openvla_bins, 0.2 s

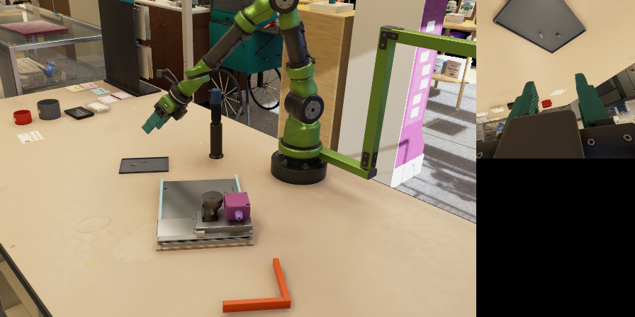R -254 -98 1391, -65 61 45, -36 28 -89, 50. Camera 658, 2 -90 -44

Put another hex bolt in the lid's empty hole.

120 131 133 134 123 127 136
